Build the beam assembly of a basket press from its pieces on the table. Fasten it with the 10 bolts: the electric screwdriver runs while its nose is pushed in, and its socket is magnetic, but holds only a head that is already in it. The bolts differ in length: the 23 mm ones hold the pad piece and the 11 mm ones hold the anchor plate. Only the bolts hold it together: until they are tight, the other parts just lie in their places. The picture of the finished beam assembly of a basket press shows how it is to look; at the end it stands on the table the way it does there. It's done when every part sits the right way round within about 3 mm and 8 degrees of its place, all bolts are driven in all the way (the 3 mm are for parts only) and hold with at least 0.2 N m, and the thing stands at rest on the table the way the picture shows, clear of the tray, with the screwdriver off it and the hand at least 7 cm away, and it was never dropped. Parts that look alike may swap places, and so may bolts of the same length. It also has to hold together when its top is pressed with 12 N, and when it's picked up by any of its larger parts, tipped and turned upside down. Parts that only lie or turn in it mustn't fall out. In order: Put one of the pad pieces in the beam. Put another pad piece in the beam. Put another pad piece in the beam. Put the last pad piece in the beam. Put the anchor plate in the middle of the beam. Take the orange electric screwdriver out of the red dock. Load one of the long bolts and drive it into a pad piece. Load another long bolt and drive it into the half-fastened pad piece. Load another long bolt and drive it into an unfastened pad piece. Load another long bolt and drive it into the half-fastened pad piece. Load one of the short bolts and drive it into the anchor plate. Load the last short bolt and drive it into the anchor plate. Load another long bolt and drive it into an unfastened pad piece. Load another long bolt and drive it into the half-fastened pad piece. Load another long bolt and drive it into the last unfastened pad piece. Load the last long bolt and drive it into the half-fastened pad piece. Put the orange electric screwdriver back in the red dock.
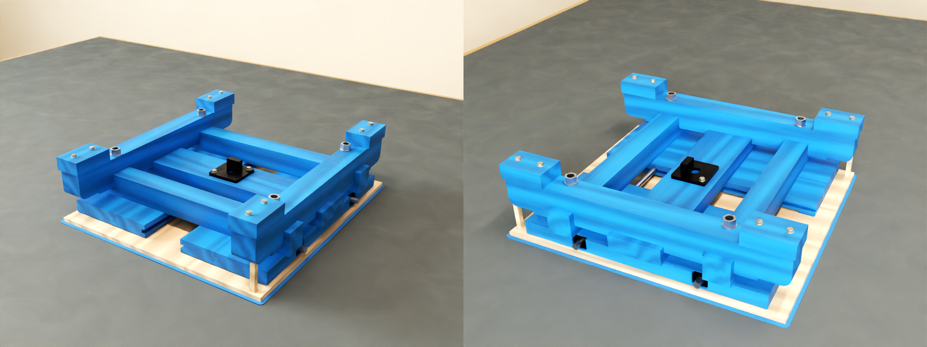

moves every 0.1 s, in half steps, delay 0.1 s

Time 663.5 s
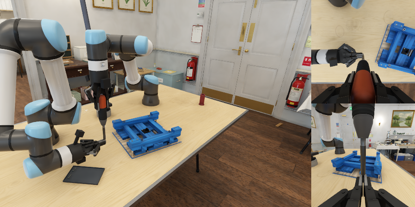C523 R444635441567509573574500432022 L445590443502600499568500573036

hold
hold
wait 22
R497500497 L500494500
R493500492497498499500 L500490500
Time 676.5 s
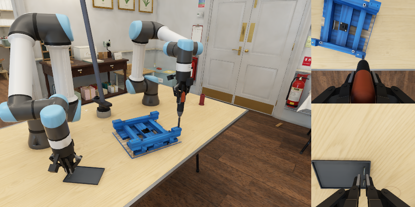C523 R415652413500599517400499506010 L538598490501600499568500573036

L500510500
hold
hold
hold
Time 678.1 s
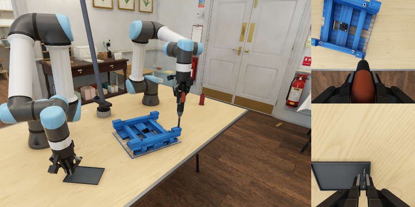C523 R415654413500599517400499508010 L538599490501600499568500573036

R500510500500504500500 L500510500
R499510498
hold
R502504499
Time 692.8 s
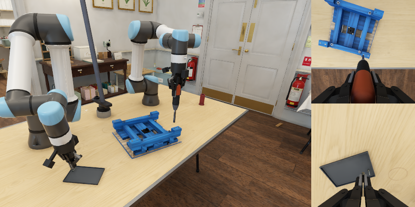C523 R419645416505595530414489549002 L527585484502600498568500573036

R520482521542570517500 L415470458
R520484521543568521500 L413472457
R521486522545566525500 L414478456
R524488526548566528500 L414480456
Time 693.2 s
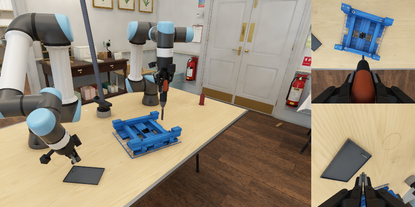C523 R423641421514584552452460578002 L508579475502600499568500573036

R524492526547564530500 L416484455
R523494524547562532500 L414484454
R523494522551560535500 L411488453
R524496521551558537500 L409490454
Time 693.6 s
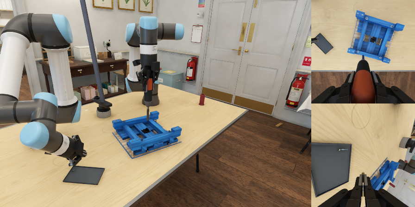C523 R428639426525568569503428570002 L490575465502600499568500573036

R524496521551554537500 L413492457
R523498524552554539500 L411492457
R521498522553550541500 L413498457
R523498522555546542500 L414504456
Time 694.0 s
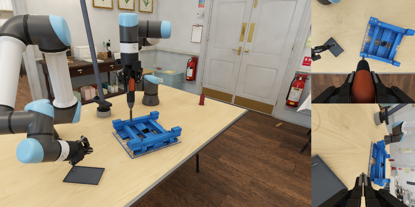C523 R433638431538549578548417529002 L470574455502600499568500573036

R523498522558544543500 L417512457
R523500522558544545500 L420518458
R522500520560540544500 L430528465
R522500520560538544500 L444538473
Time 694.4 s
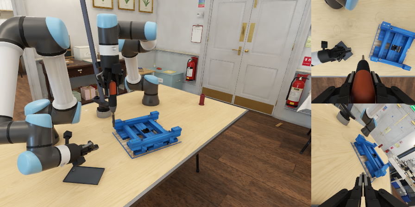C523 R438638436551530581575439476002 L452577446502600499568500573036

R521498518560534543500 L464540483
R519496519559532541500 L480536490
R516492516547526532500 L494524496
R512488511536518523500 L499510498
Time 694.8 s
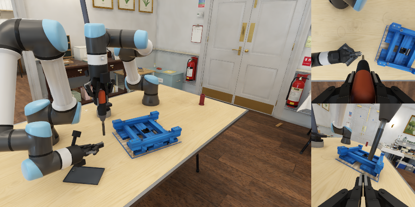C523 R443637440563514576577484439002 L445586442502600499568500573036

R506488506522510514500 L500502500
R501490504511504507500
hold
hold
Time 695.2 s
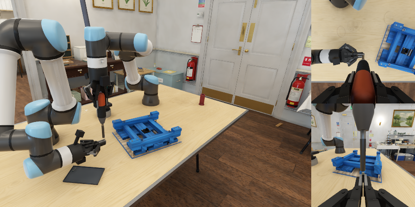C523 R444635441567510574574501433002 L445587442502600499568500573036

hold
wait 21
L503498501
L503500503
L506502504
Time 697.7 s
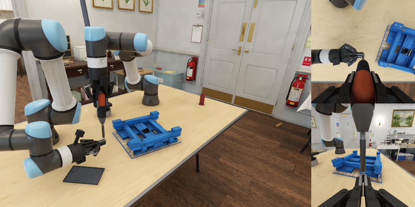C523 R444635441567510574574501433002 L445587442502600498568500573036

R500498500 L503504503
L503506501
L500508500
L500508500
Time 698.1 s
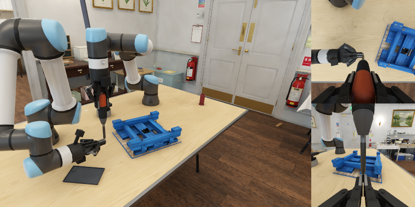C523 R444634441567510574574501433002 L446589443502600499568500573036

L500510500
L500512500
R500498500 L500512500
L500512500
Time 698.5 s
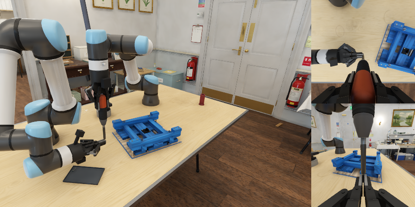C523 R444635441567510574574500433002 L446590443501600498568500573036

L500508500
L500504500
L500500500
L500498500
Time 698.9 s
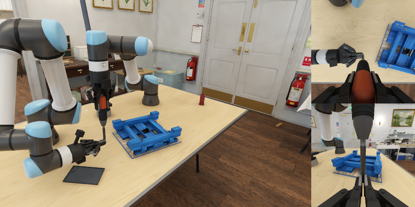C523 R444635441567510573574501433003 L446591443501600498568500573036

hold
hold
hold
hold
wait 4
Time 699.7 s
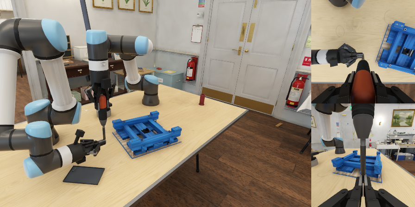C523 R444635441567510574574501433002 L446590443501600498568500573036

hold
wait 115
L500498500
L500496500
hold
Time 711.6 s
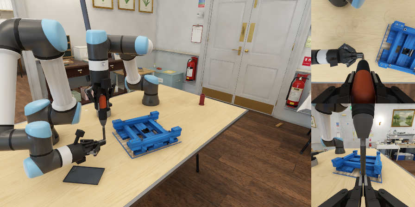C523 R444635441567510574574501433002 L446590443501600498568500573036

R500500500500500500510
hold
hold
hold
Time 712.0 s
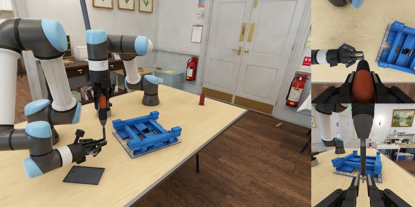C523 R444635441567510574574501433016 L446590443502600499568500573036

hold
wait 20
R499500498
R496500495499500498500 L501494502
R490498491497498497500 L501486502
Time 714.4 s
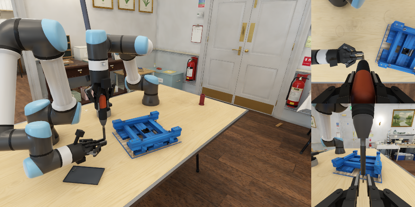C523 R443635441567509574574500433016 L446590443502600499568500573036

R486498484487494492500 L501474502
R481498481475490483500 L504464505
R478500480461482473500 L510454518
R479502482449474465500 L520450533
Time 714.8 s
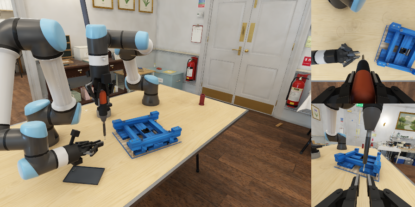C523 R440634437563515576577479440016 L447583445502600499568500573036

R479502484443468459500 L532450554
R478504486440464456500 L542456570
R479504488440462456500 L548466581
R479504488440460456494 L552476586
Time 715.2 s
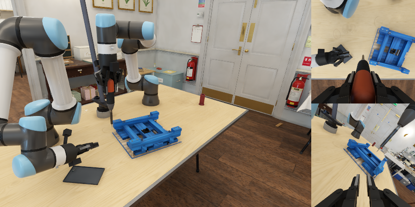C523 R435635434550531581573435479016 L455574459501600498568500573036

R479506488442456455500 L553482590
R479508488445454458500 L552486588
R479508488447454459500 L552490588
R479508488447452459500 L555494589
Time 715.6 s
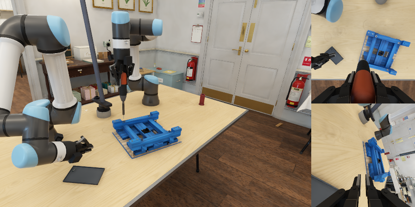C523 R430637431537549579544416532010 L467572478501600498568501573036

R479508488447448459500 L553496590
R479508488451446462500 L552498588
R479510488451442464500 L555500589
R478512491454442465500 L554504587
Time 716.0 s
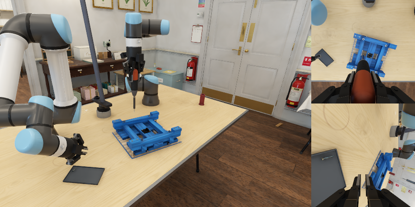C523 R425639428525568569498429570010 L478572498501600498568501573036

R477512489455438467500 L555506591
R479514488456438471500 L552508588
R480514490456434471500 L554514587
R480516490457432475500 L553520585
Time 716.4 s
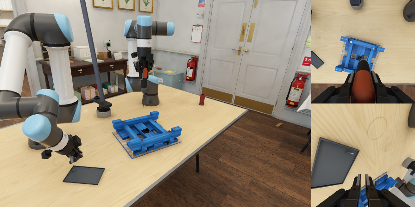C523 R421642426514583554447460575010 L490575518501600498568501573036

R481516490459432479500 L550526580
R484518491457432481500 L545530573
R487522492460432484500 L535536556
R490526495464434489500 L525538540
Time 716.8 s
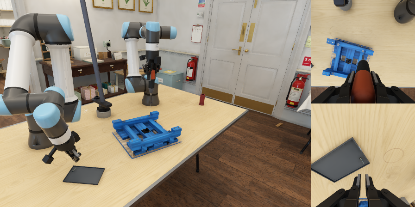C523 R417646423506595532411490545010 L499583533501600498568501573036

R493526498470450494500 L514534521
R495522498477462495500 L506528511
R499516498489478498500 L503516501
R500512500496492499500 L500506500
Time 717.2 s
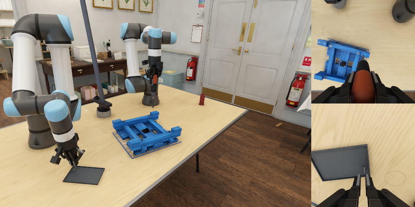C523 R416651422502598518401499517010 L501589536501600498568500573036

hold
L500498500
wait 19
L500500500
L499502498
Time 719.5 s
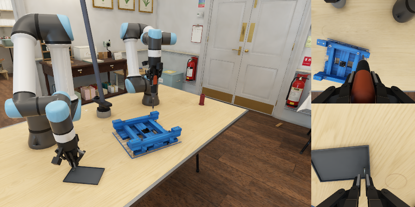C523 R416652423502598517401499517010 L501590536501600498568500573036

L497504499
L498506501
L500508500
L500510500
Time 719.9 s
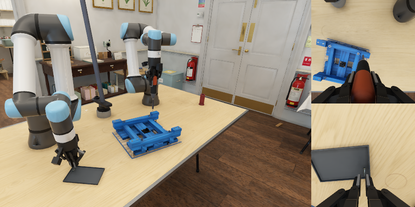C523 R416652423502598517401499517010 L501591536501600498568500573036

L500512500
L500518500
L500516500
L500514500
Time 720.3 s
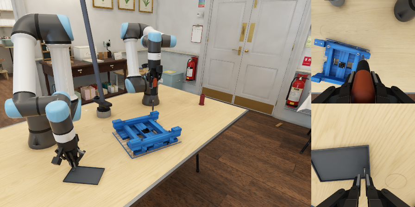C523 R416652423502598517401499517010 L501595536501600499568500573036

L500512500
L502512499
L502512499
hold
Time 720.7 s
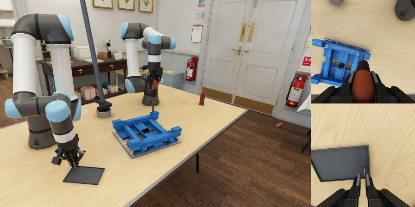C523 R416652423502598517401499517010 L501597536501600499568500573036

hold
L499508504
L498508505
L497508503
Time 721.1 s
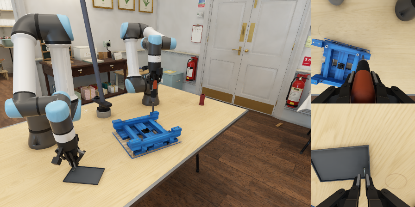C523 R416652423502598517401499517010 L501597536501600498568500573036

L496510501
L497510499500500500500
hold
L501508497
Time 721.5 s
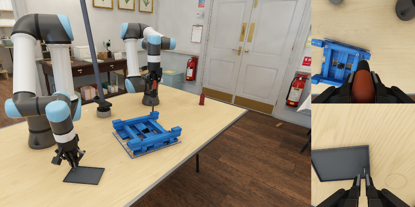C523 R416652423502598517401499517010 L501597536502600498568500573036

L501508497
L500510500
hold
hold
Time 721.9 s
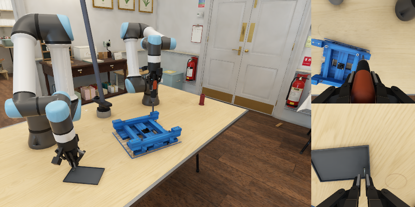C523 R416652423502598517401499517010 L501597536502600499568500573036

hold
hold
hold
hold
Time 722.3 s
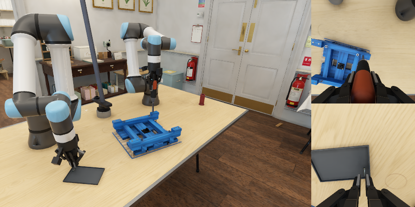C523 R416652423502598517401499517010 L501597536502600499568500573036

hold
hold
L500510500
hold
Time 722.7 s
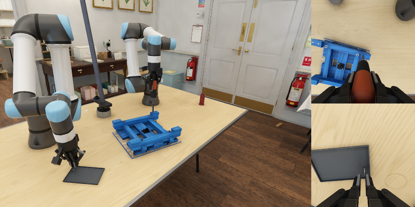C523 R416652423502598517401499517010 L501598536502600499568500573036

hold
hold
hold
hold
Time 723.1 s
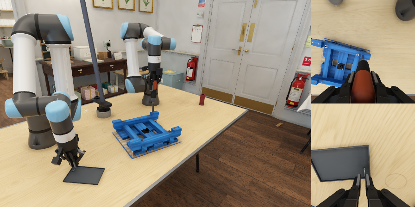C523 R416652423502598517401499517010 L501598536502600499568500573036

hold
hold
hold
hold
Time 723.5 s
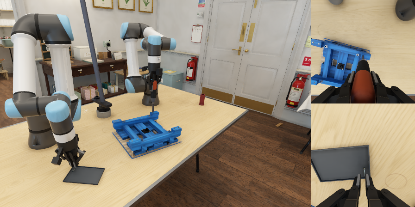C523 R416652423502598517401499517010 L501598536502600499568500573036

hold
hold
L500508500
hold
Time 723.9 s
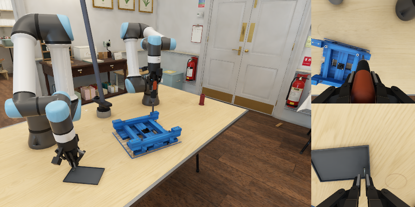C523 R416652423502598517401499517010 L501598536502600499568500573036

hold
L498508501
hold
L500510500
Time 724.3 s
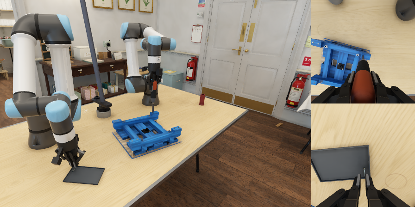C523 R416652423502598517401499517010 L501598536502600499568500573036

hold
hold
hold
hold
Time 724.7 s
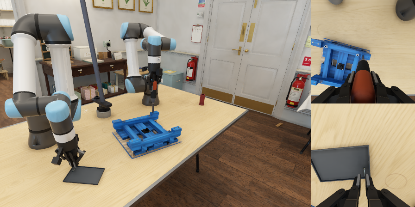C523 R416652423502598517401499517010 L501598536502600499568500573036

hold
hold
hold
hold
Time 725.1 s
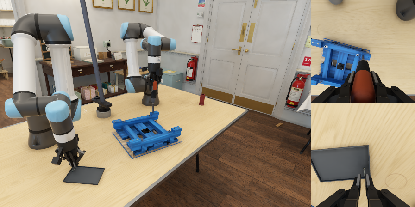C523 R416652423502598517401499517010 L501598536502600499568500573036

hold
hold
L500508500
hold
